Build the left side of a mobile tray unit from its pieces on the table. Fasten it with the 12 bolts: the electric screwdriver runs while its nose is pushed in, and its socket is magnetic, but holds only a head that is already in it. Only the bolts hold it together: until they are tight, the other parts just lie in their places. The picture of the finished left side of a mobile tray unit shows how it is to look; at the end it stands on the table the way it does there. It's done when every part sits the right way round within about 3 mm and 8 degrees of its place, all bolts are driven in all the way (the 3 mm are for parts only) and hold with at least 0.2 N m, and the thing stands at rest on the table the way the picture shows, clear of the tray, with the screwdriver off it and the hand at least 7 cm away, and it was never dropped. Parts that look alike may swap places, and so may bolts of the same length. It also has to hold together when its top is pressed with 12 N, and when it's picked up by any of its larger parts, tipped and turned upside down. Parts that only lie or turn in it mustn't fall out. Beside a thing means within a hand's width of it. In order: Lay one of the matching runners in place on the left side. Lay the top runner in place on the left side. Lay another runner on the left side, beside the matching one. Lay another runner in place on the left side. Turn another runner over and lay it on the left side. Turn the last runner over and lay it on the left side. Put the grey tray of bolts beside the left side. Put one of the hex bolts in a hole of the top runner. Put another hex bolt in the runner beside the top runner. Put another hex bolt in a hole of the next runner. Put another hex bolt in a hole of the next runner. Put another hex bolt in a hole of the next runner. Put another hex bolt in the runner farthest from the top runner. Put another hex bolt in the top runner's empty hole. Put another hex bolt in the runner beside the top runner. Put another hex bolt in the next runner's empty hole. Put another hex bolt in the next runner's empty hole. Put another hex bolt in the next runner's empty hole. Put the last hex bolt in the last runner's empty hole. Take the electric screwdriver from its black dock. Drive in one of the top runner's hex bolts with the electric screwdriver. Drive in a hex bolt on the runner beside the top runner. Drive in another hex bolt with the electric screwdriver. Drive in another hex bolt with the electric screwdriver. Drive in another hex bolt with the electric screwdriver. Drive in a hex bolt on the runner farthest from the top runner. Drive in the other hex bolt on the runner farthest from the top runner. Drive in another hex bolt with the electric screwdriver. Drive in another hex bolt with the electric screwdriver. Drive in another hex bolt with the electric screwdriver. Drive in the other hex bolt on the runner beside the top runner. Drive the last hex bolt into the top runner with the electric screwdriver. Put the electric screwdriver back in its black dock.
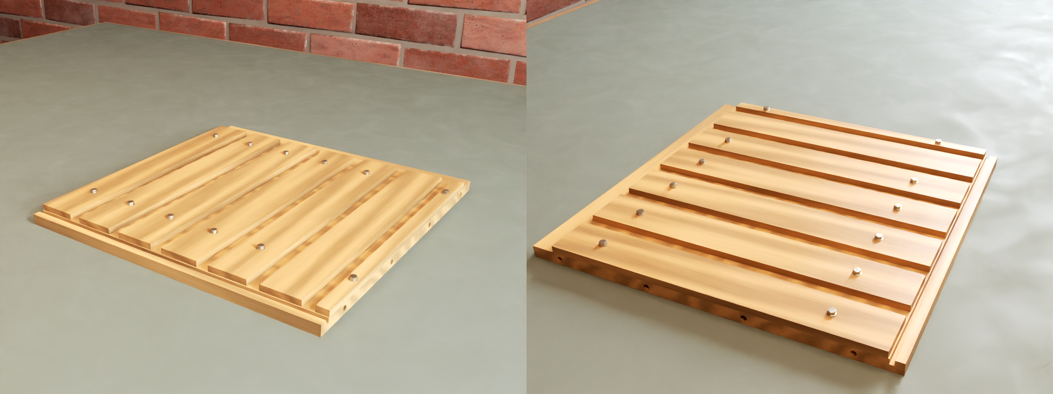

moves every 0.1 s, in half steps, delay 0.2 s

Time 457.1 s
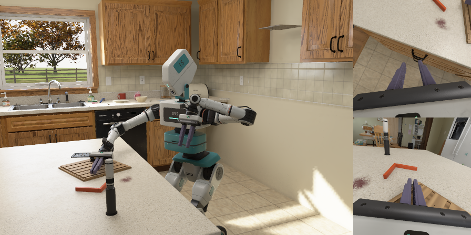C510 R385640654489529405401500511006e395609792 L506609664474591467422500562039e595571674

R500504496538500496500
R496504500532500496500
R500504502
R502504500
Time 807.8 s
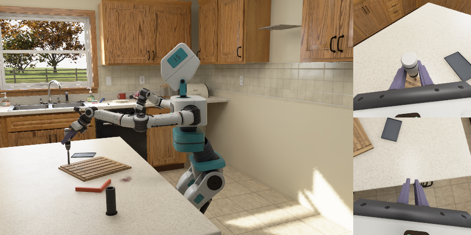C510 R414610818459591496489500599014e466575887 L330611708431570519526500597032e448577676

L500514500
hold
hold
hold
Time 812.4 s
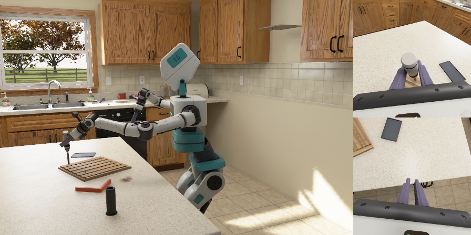C510 R414610818459591496489500599014e466575887 L333609699428559535527477594032e454583664

L530496497469500492500
L527506493479500494500
L515512492
L504510498
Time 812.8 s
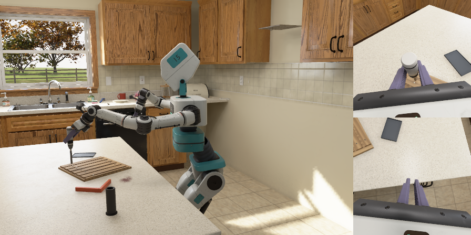C510 R414610818459591496489500599014e466575887 L338608699431570519526499597032e454578663

L504508502
L506504501
L502506504
hold
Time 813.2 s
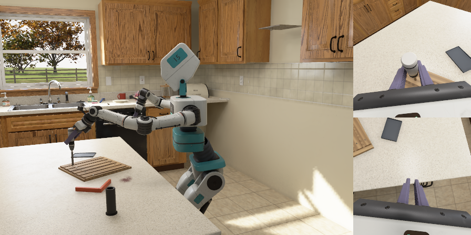C510 R414610818459591496489500599014e466575887 L339609699431570519526500597032e455579662

L496506502
L494504501
L496504496
L499504494
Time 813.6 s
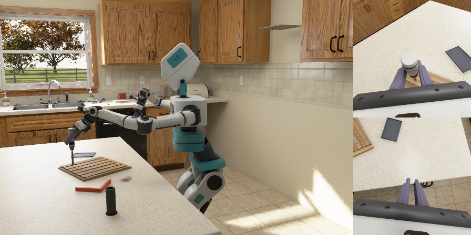C510 R414610818459591496489500599014e466575887 L339609699432571519526500597032e454578663

L502506496
hold
L502510500
L502514502
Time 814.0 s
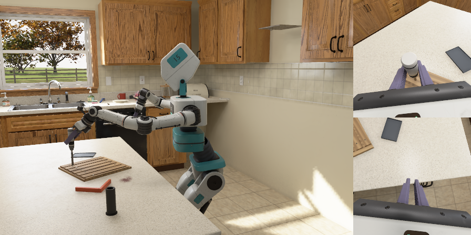C510 R414610818459591496489500599014e466575887 L339609699431570519526499597032e455578663

L502516500
L500516500
hold
L500514500
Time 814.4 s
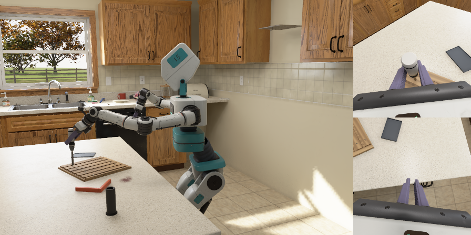C510 R414610818459591496489500599014e466575887 L339610699431570518526500597032e455579662

hold
hold
hold
L500512500
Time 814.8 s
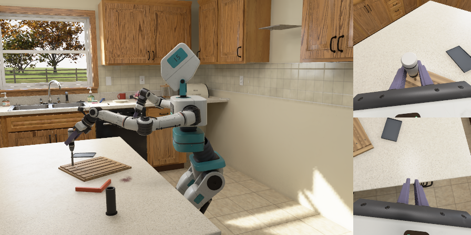C510 R414610818459591496489500599014e466575887 L339610699431570519526500597032e455579662

L500514500
L500516500
hold
hold
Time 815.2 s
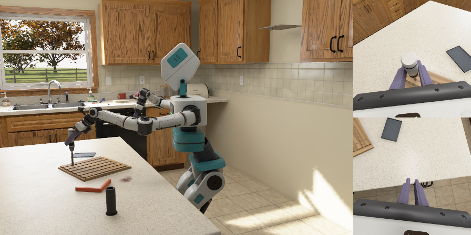C510 R414610818459591496489500599014e466575887 L339611699431570519526500597032e455579662

hold
hold
L502514502
hold
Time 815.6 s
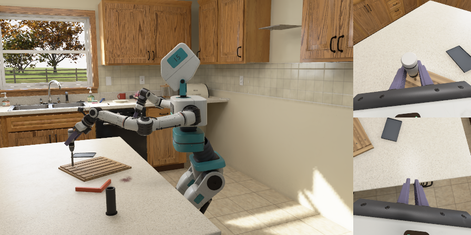C510 R414610818459591496489500599014e466575887 L339611699431570519526500597032e455579662

hold
L500514500
hold
hold
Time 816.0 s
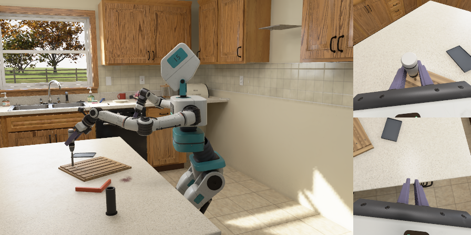C510 R414610818459591496489500599014e466575887 L339611699431570518526500597032e455580662

hold
L500514500
hold
hold
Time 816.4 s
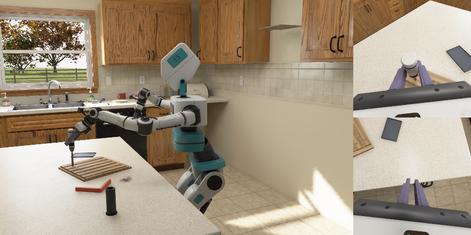C510 R414610818459591496489500599014e466575887 L339611699431570519526500597032e455580662

hold
hold
hold
hold
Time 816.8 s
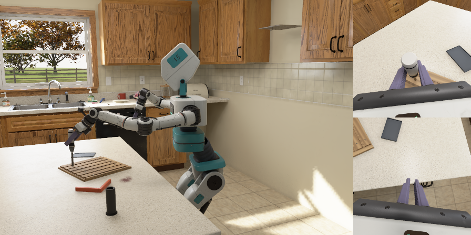C510 R414610818459591496489500599014e466575887 L339611699431570519526500597032e455580662

hold
L502514500
hold
hold
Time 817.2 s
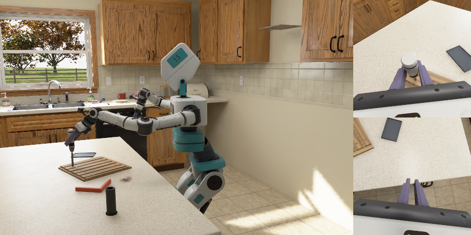C510 R414610818459591496489500599014e466575887 L339611699431570519526500597032e455580662

L500514500
hold
hold
hold
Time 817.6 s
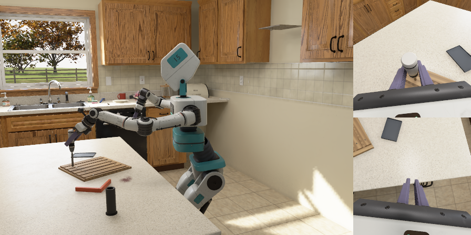C510 R414610818459591496489500599014e466575887 L339612699431570519526500597032e455580662

hold
hold
L502514500
hold
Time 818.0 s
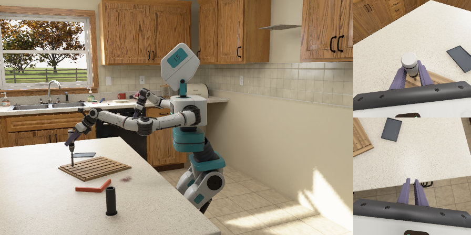C510 R414610818459591496489500599014e466575887 L339612699431570518526500597032e455580662

hold
hold
hold
hold
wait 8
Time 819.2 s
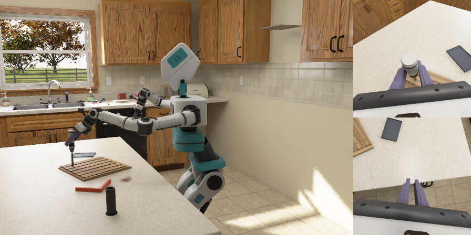C510 R414610818459591496489500599014e466575887 L339612699431570519526500597032e455580662

hold
hold
hold
hold
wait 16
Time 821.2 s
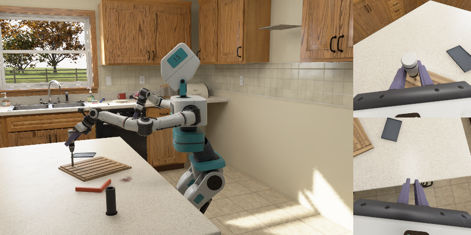C510 R414610818459591496489500599014e466575887 L339612699431570519526500597032e455580662

hold
hold
hold
hold
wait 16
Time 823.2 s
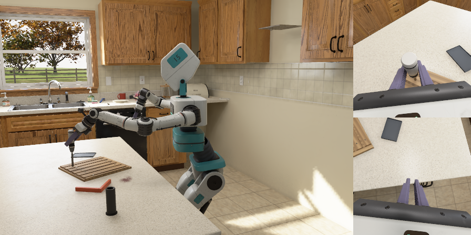C510 R414610818459591496489500599014e466575887 L339612699431570519526500597032e455580662

hold
L500510500
L500506500
L501500492506500499500
L504498481514500502500
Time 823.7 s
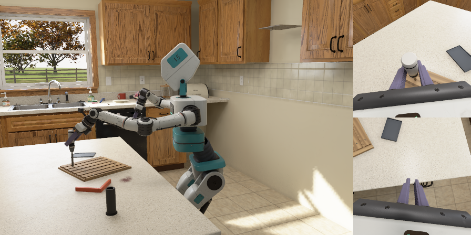C510 R414610818459591496489500599014e466575887 L339611699431570519526500597032e455580662

L507500471525500505500
L510502465531502506500
L510504463531500508500
L510506465531500506500
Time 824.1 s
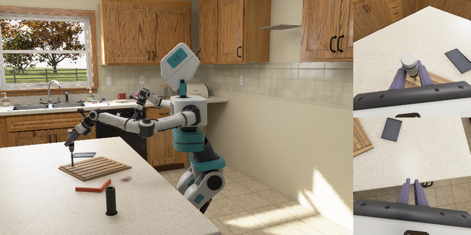C510 R414610818459591496489500599014e466575887 L340611694429564529526487596032e460585655

L505500475521500504500
L503492490508498501500
L499482508492498497500
L497474523479500494500
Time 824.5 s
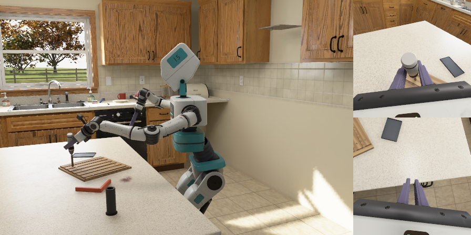C510 R414610818459591496489500599014e466575887 L342612687426554540528470591032e465589651

L509472521469502492500
L523484509463500490500
L530494497467500492500
L527506491477500493500
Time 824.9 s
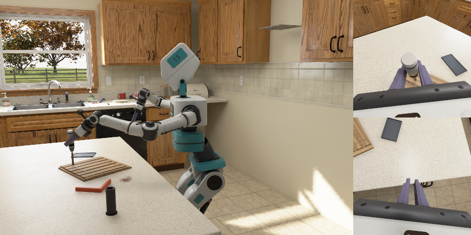C510 R414610818459591496489500599014e466575887 L343607691429564529527486595032e461581654

L517512492487500495500
L506510499
L504508502
L506504501
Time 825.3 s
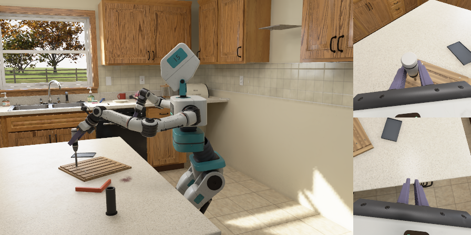C510 R414610818459591496489500599014e466575887 L347609689432571518526500597032e462580652

L504506502
L498506504
L494506503
L494504501
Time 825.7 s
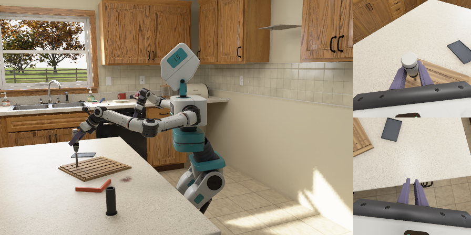C510 R414610818459591496489500599014e466575887 L348609690432571518526500597032e462580652

L496504496
L497506494
L500506496
L502506498
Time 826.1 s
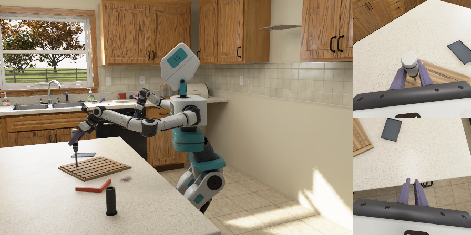C510 R414610818459591496489500599014e466575887 L347609690432571519526499597032e462580653

L504504500
L502510502
L502514502
L502514500
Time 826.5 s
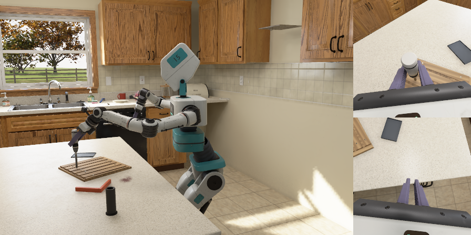C510 R414610818459591496489500599014e466575887 L347610690432570519526500597032e462580652

hold
hold
hold
hold
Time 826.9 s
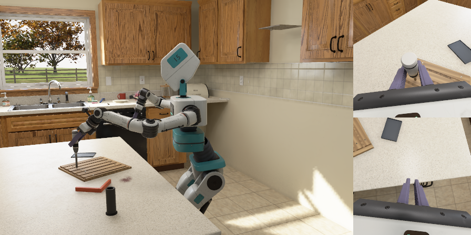C510 R414610818459591496489500599014e466575887 L348610690431570519526500597032e463581652

hold
L500512500
L500514500
L502514500
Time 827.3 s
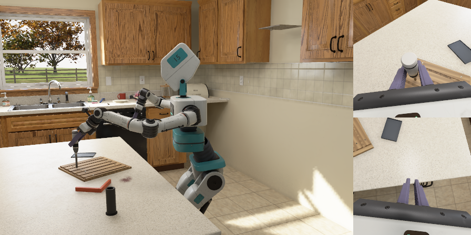C510 R414610818459591496489500599014e466575887 L348610690431570519526500597032e463581652

L502514500
hold
L500514500
hold
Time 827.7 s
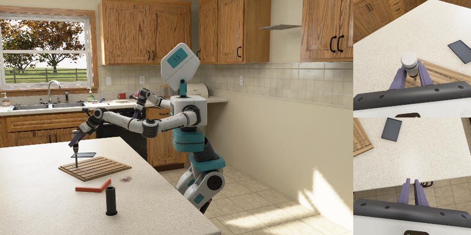C510 R414610818459591496489500599014e466575887 L348611690431570519526500597032e463581652

hold
hold
L502514500
hold
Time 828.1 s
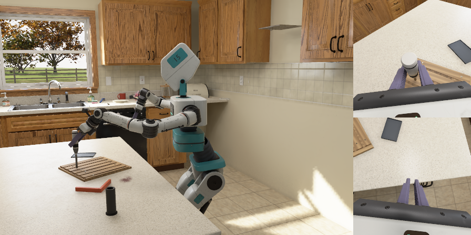C510 R414610818459591496489500599014e466575887 L348611690431570519526500597032e463581652

hold
hold
hold
hold
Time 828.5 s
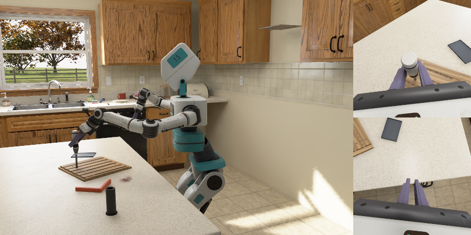C510 R414610818459591496489500599014e466575887 L348611690431570519526500597032e463581652

hold
L500514498
hold
hold
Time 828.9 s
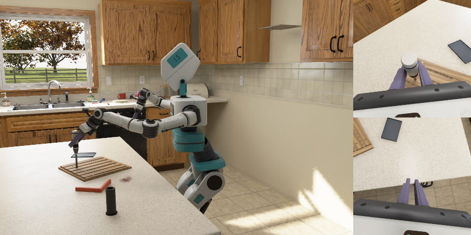C510 R414610818459591496489500599014e466575887 L348611690431570519526500597032e463581652

L502514500
hold
hold
hold
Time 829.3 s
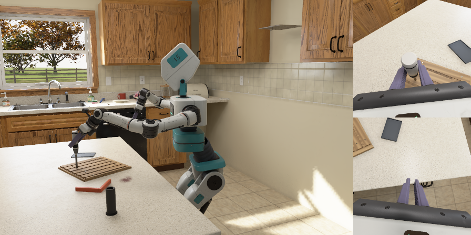C510 R414610818459591496489500599014e466575887 L348611690431570519526500597032e463581652

hold
hold
hold
hold
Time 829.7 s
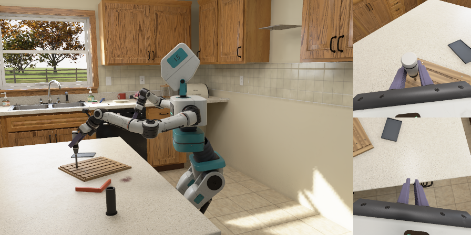C510 R414610818459591496489500599014e466575887 L348611690431570519526500597032e463581652

L500514500
hold
hold
hold
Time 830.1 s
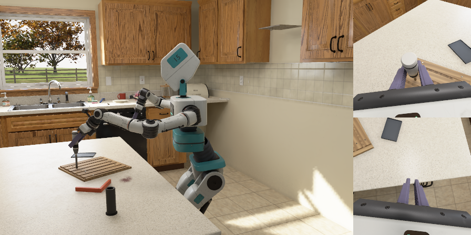C510 R414610818459591496489500599014e466575887 L347612690431570518525500597032e463581652

hold
hold
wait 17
L500508500
L500504498502500498500
